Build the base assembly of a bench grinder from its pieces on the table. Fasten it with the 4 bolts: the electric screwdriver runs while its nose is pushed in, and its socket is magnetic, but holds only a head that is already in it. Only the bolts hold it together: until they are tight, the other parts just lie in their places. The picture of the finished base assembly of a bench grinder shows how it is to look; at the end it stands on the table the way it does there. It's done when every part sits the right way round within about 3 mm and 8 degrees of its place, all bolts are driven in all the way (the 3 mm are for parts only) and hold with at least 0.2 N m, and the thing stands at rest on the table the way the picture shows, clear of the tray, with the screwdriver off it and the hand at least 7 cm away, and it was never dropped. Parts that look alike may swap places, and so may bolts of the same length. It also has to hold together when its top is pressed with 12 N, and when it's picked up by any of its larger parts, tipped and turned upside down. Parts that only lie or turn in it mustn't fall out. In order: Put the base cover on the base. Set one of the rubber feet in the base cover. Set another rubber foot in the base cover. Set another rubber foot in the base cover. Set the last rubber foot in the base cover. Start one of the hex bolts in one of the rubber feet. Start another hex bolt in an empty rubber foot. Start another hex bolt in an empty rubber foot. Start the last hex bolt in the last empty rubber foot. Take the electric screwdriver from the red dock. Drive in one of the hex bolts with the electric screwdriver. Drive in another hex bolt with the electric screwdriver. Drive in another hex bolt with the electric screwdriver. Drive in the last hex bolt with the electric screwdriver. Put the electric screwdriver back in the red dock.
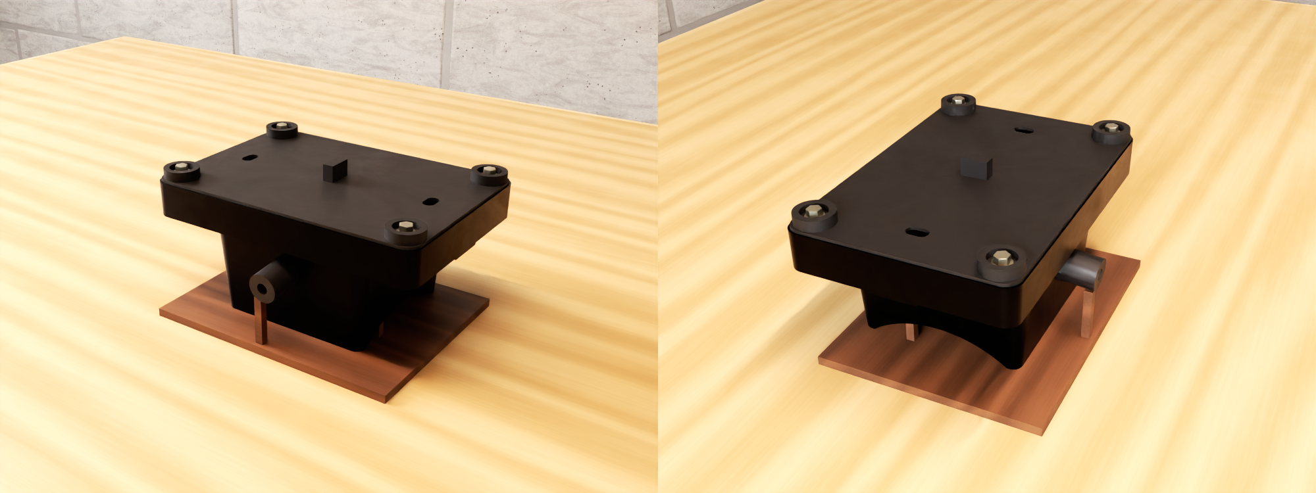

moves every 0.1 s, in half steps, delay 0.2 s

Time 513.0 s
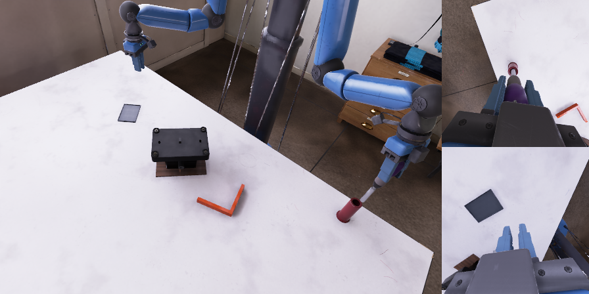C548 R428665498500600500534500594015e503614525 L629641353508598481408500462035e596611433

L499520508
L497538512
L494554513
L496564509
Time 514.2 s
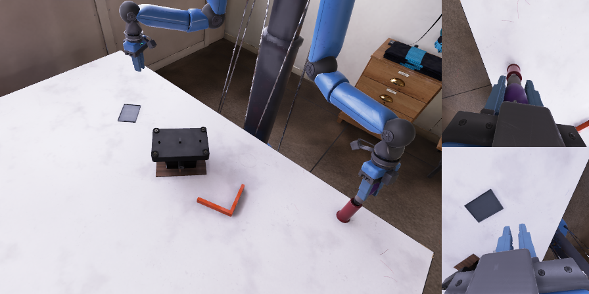C548 R428665498500600500534500594015e503614525 L628670355508598480408500461035e593612440

hold
hold
hold
hold
L499502502502500501529
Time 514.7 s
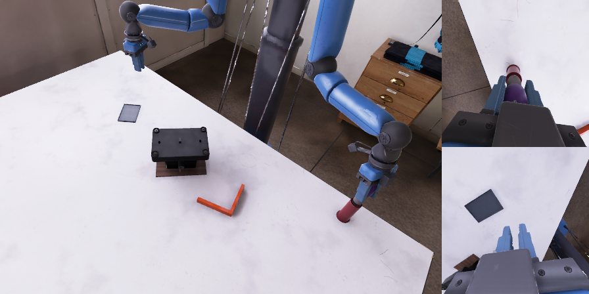C548 R428665498500600500534500594015e503614525 L628671354509597479408500461035e593612441

hold
hold
hold
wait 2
L501494503
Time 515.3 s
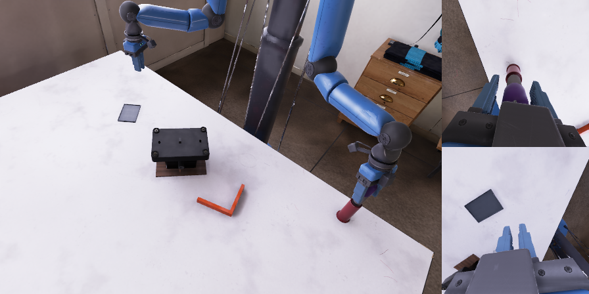C548 R428665498500600500534500594015e503614525 L628671355508598480408500461064e593612440

L499482506
L493466516
L485450533
L481442546
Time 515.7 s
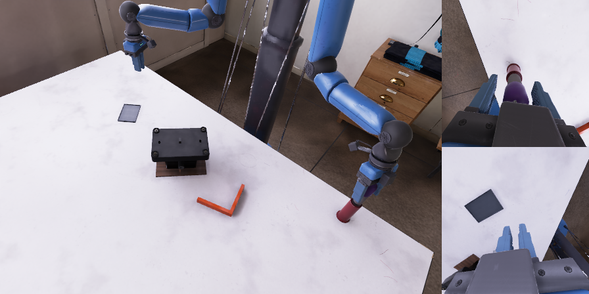C548 R428665498500600500534500594015e503614525 L628669356508598480408500461064e593613442

L476442553
L478452549
L484466535
L492482518
